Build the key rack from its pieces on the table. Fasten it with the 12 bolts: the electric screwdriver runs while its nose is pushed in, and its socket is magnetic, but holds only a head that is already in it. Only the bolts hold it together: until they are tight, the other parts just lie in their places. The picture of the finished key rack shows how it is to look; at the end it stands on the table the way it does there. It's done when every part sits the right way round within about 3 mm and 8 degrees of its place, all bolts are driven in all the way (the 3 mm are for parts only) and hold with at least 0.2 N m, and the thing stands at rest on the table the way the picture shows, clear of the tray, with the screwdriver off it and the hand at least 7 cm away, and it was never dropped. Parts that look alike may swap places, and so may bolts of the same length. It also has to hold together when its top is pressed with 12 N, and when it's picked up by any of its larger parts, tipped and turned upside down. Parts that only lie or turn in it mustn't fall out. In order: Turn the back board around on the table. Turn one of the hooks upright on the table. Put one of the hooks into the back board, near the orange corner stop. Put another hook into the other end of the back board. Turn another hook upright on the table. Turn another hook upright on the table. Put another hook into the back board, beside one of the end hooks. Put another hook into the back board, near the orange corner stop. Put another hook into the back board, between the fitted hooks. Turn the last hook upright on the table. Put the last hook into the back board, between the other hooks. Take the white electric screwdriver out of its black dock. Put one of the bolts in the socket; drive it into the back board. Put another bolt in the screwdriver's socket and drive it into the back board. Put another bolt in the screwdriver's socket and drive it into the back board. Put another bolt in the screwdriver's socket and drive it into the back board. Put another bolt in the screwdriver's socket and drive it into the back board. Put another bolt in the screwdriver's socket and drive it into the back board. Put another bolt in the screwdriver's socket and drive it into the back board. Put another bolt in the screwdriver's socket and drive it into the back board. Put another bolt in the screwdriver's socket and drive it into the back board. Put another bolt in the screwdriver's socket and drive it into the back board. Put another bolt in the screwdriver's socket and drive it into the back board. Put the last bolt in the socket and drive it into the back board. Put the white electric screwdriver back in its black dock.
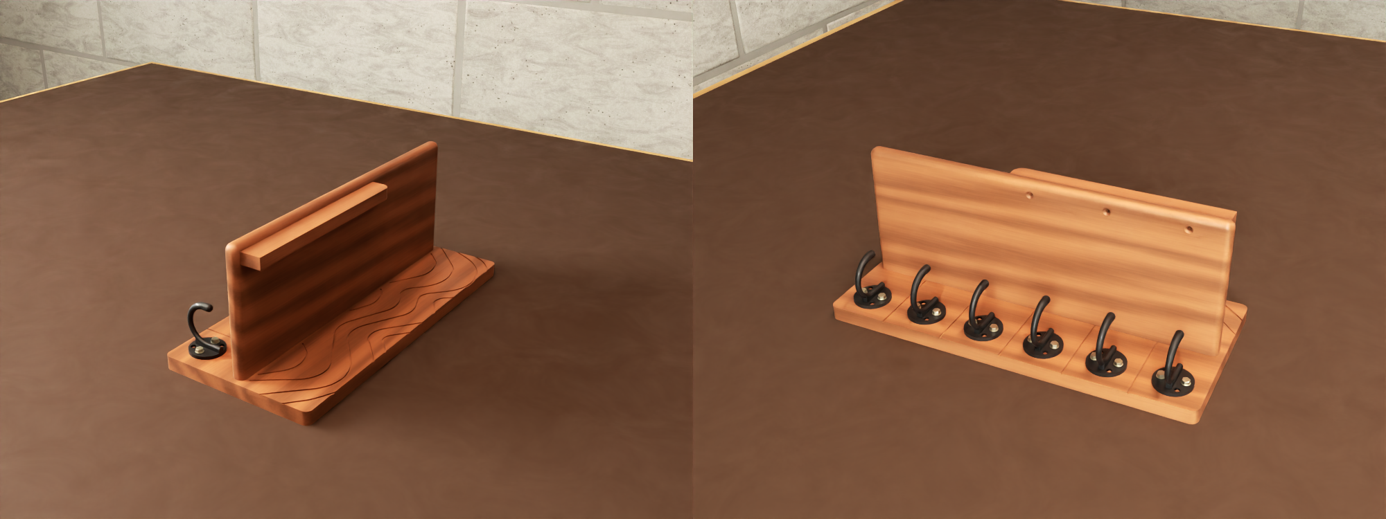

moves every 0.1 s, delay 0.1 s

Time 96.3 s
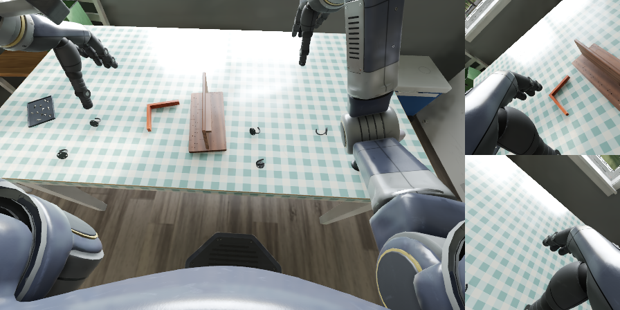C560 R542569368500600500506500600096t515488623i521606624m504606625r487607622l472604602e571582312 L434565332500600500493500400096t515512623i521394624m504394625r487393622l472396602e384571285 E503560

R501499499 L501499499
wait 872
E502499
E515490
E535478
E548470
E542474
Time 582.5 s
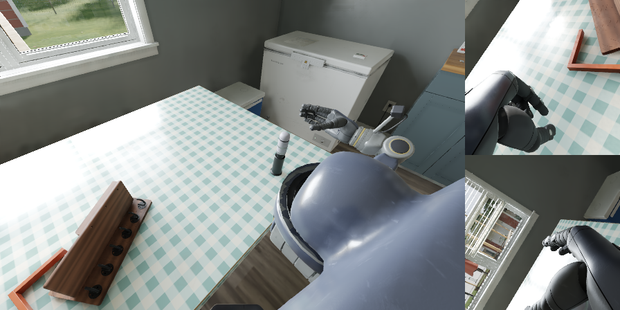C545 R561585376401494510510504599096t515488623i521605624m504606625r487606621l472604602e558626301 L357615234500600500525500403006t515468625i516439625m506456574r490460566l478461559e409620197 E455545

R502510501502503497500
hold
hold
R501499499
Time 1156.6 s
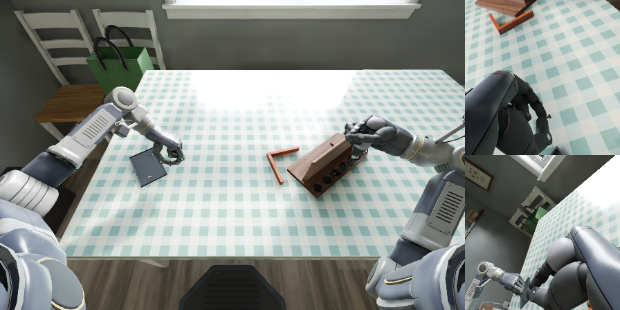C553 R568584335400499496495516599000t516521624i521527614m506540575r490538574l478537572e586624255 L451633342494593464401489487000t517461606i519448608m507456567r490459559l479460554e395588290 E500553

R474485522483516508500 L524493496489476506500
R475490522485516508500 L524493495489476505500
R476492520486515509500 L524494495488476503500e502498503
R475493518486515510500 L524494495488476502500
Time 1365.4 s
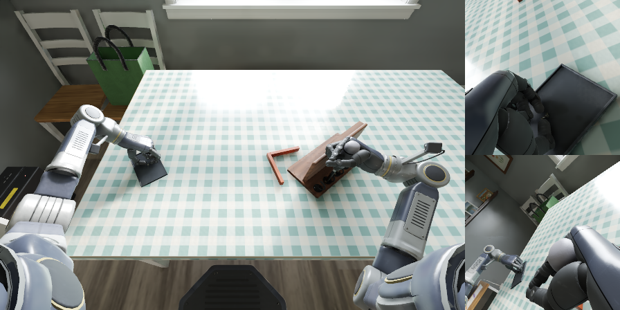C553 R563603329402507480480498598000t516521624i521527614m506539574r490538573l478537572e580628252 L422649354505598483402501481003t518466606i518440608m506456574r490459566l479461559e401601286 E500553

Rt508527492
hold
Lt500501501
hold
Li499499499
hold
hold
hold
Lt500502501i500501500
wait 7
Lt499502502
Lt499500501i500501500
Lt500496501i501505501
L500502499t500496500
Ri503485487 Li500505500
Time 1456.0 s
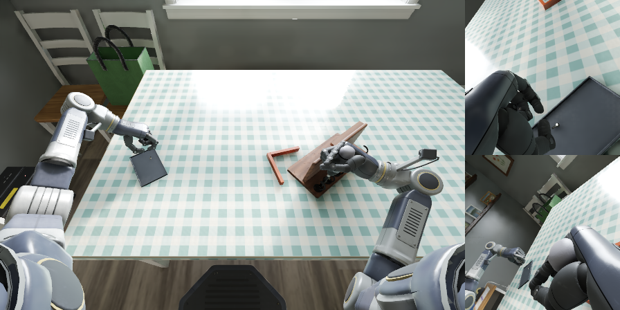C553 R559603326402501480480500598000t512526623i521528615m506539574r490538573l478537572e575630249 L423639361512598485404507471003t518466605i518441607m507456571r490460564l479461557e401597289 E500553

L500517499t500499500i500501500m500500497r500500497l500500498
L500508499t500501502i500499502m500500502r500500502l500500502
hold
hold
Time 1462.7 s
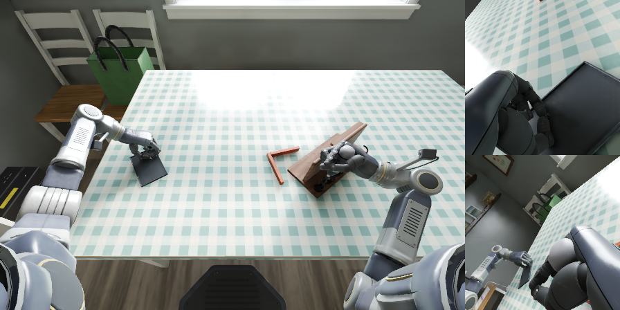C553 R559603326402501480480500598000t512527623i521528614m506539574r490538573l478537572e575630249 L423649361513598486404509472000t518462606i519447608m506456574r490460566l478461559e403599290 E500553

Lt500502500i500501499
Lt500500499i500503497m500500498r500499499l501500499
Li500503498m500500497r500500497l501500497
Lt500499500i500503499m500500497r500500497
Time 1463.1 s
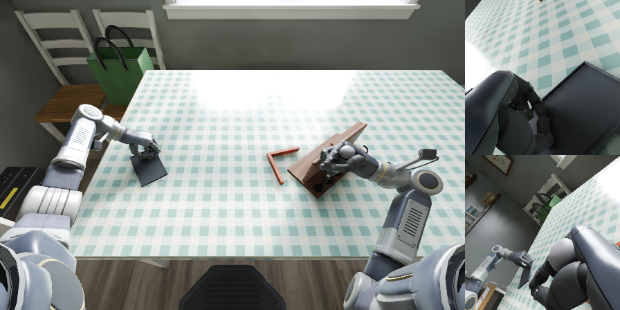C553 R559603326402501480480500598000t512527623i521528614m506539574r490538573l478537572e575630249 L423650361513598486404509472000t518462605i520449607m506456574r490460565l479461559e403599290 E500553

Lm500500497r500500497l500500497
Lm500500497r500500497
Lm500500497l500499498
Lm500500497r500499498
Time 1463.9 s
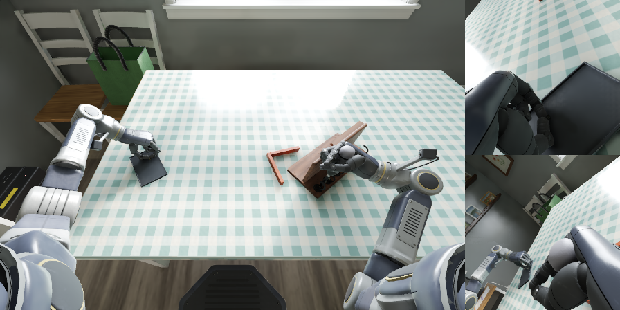C553 R559603326402501480480500598000t512527623i521527614m506539574r490538573l478537572e575630249 L423649361513598485404509473000t518463605i519450607m507456567r490459560l478460554e403600290 E500553

L500488499
L499488499
L500491499
L500496499
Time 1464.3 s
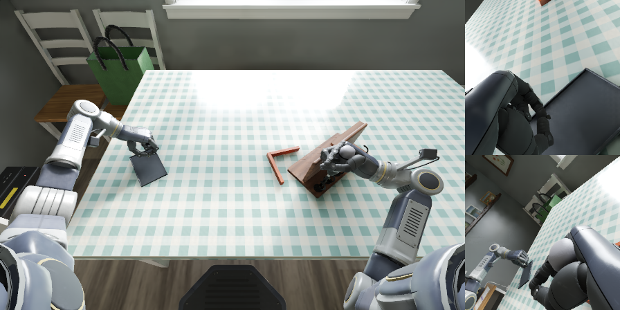C553 R559603326402501480480500598000t512527623i521527614m506539574r490538573l478537572e575630249 L423645360513598486404509473000t518463605i519450608m507456567r490458559l478459554e402598289 E500553

hold
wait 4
Ri502490492 Lt500496499
hold
hold
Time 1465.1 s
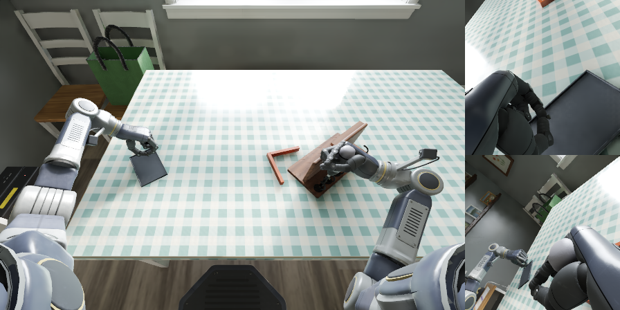C553 R559603326402501480480500598000t512527623i521527614m506539574r490538573l478537572e575630249 L423644360513598485404509472000t518463606i519450608m507456567r490458559l478459554e401598289 E500553

hold
Ri502489491 Lt500497498
hold
hold
hold
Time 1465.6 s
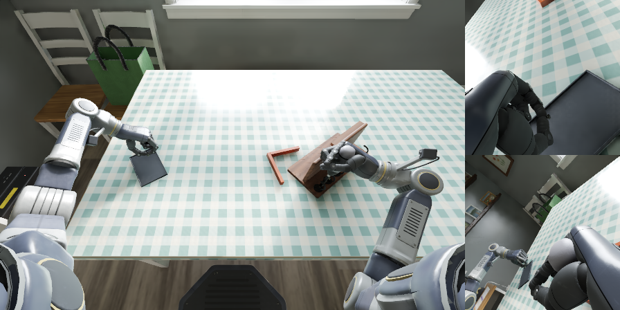C553 R559603326402501480480500598000t512527623i521528615m506539574r490538573l478537572e575630249 L423644360513598485404509472000t518462606i519449608m507456567r490458559l478459554e401598289 E500553

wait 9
Rt518522493
hold
hold
hold
hold
hold
hold
hold
hold
R501493500 L501495499
R502485500 L504490498499499501500
R502477500 L511486496497493502500
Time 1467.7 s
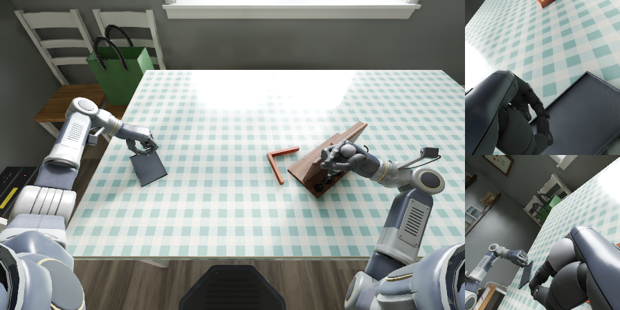C553 R559602326402501480480500598000t512526623i521528615m506539574r490538573l478537572e575630249 L423643360513598485404509473000t518462606i519449608m507456567r490458559l478459554e401598289 E500553

R501472499500501499500 L521486492493487503500
R496472501497505498500 L529486489489482504500
R490476506493512497500 L535485487487479504500
R481480517488519496500 L538486486486477503500
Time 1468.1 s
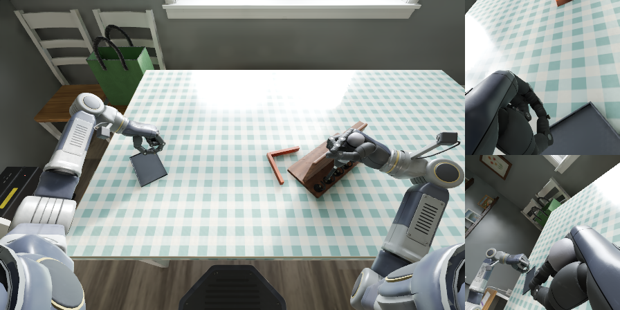C553 R558591327401502485485504599000t512526623i521528615m506539574r490538573l478537572e579628250 L433637357512596476412499452000t518462606i519449608m507456567r490458559l478459554e401602285 E500553

R474481528484524495500 L538487486485476502500e504507495
R473483535482526496500e505497505 L539488486484476500500
R476486538482528498500 L539488485485477499500
R481490538482528500500 L541489484485477497500
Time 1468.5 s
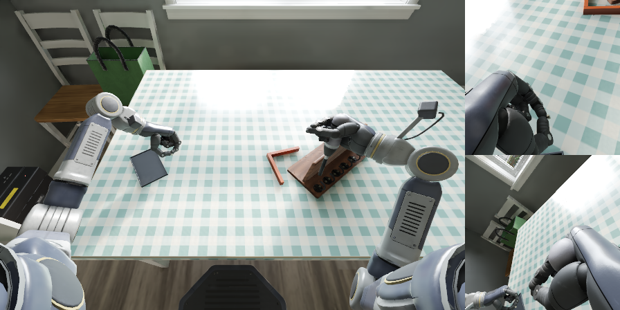C553 R548584342402508519520528594000t512526623i521528614m506538574r490538573l478537572e578629251 L451631350521589460434483427000t518462606i519449608m507456567r490458559l478459554e403606282 E500553

R484493536483528502500 L541489484485476496500
R487495533483528504500 L541489484485476495500
R490496531483528506500 L540490484485476494500
R492499526483528507500e506480546 L540491484486477493500e512513495
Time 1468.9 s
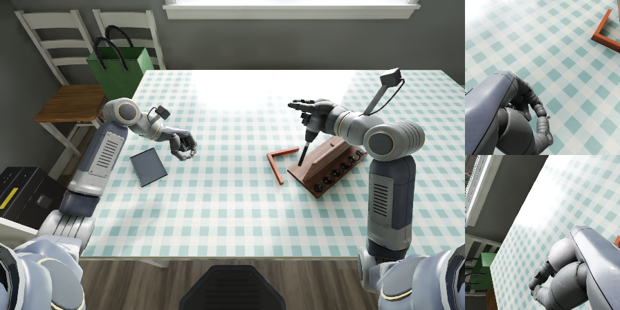C553 R542582358416513553552551568000t512527623i521528614m506538574r490538573l478537572e584624263 L469626343542578453461468414000t518462606i519449608m507456567r490458559l478459554e408611280 E500553

R493502521484528508500 L542492484487477492500
R492504516487526509500 L544492484488476491500
R489506512489523510500 L545491485489476489500
R487508509492517508500e487490525 L544490486490477488500i500502499
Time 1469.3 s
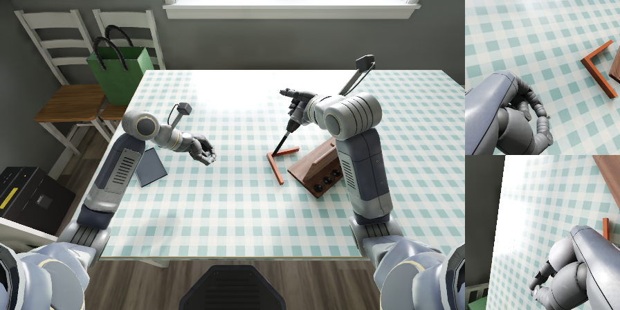C553 R540584368441517579563570532000t512527623i521527614m506538573r490538573l478537572e583617281 L489622336567562459488454412000t518462606i519449608m507456567r490458559l478459554e415618277 E500553

R485508506495510504500 L541489488491478488500
R486509500496505502500 L537488493493481490500e515508496
R489508494 L532488498495486493500
R494505494 L523490501498492496500
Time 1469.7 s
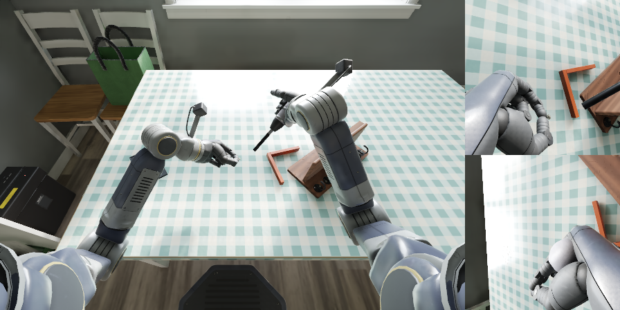C553 R534587370451519585562576519000t512527623i521527614m506538573r490538573l478537572e578614288 L507617333585546475506444417000t517462606i519449608m507456566r490458559l478459554e424624273 E500553

R497502497 L514491503500497498500
L507494503
L502497501
Ri502490492
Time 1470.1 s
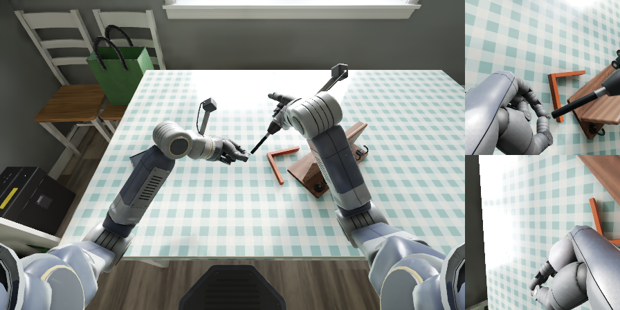C553 R533589370451519585562576519000t512527623i521527614m506538573r490538573l478537572e577615287 L513614335587544479508443418000t517462606i519449608m507456566r490458559l478459554e426622277 E500553

hold
hold
hold
Ri502489491
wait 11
Lt501497498
hold
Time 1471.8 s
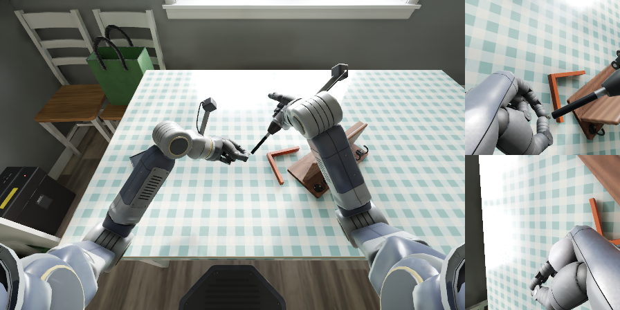C553 R533589370451519585562576519000t512527623i521528615m506538573r490538573l478537572e577615287 L513614335587543479508443418000t517462606i519449608m507456566r490458559l478459554e426622277 E500553

hold
hold
hold
hold
hold
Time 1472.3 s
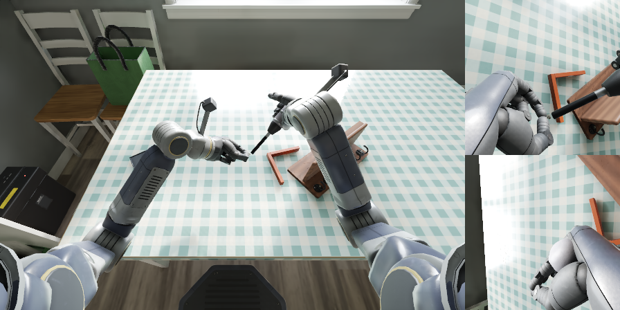C553 R533589370451519585562576519000t512527623i521528615m506538573r490538573l478537572e577615287 L513614335587543479508443418000t518462606i519449608m507456566r490458559l478459554e426622277 E500553

hold
hold
hold
hold
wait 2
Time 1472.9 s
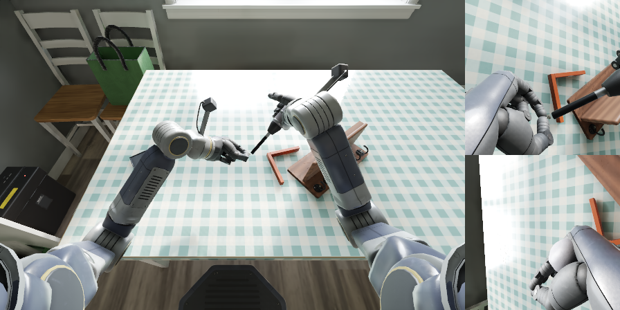C553 R533589370451519585562576519000t512527623i521528615m506538573r490538573l478537572e577615287 L513614335587543479508443418000t518462606i519449608m507456566r490458559l478459554e426622277 E500553

Lt500497498
hold
hold
hold
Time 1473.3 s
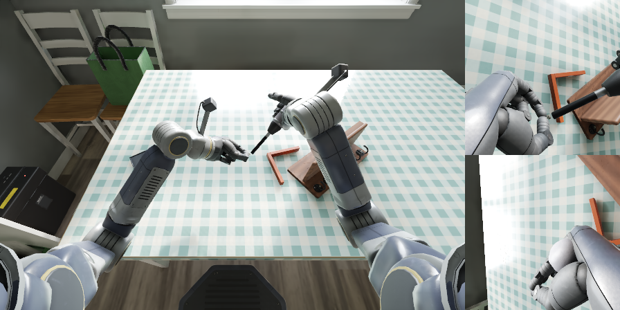C553 R533589370451519585562576519000t512527623i521528614m506538573r490538573l478537572e577615287 L513614335587543479508443418000t518462606i519449608m507456566r490458559l478459554e426622277 E500553

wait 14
Ri502490492
hold
R499498499
hold
R498499499
R497499499
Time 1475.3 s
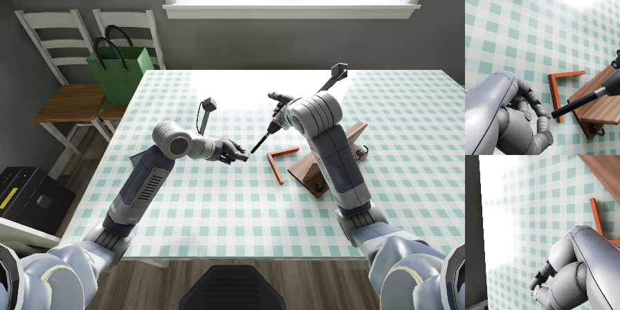C553 R533588370451519585562576519000t512527623i521528615m506538573r490538573l478537572e577615287 L513614335587543479508443418000t518462606i519449608m507456566r490458559l478459554e426622277 E500553

hold
R499500498
hold
hold
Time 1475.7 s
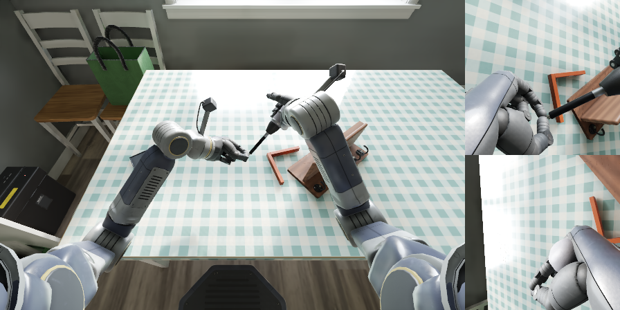C553 R532589370451519585562576519000t512527623i521528615m506538573r490538573l478537572e576615287 L513614335587543479508443418000t518462606i519449608m507456566r490458559l478459554e426622277 E500553

R500499499
Ri502489491
hold
hold
R500499498
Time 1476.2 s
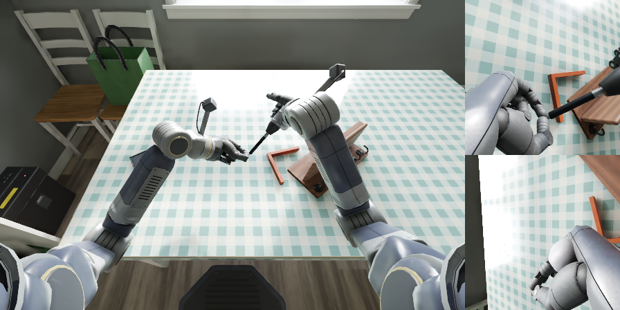C553 R532589370451520585562576519000t512527623i521528615m506538573r490538573l478537572e576615287 L513614335587543479508443418000t518462606i519449608m507456566r490458559l478459554e426622277 E500553

hold
R499500498
R499500499
R499500500
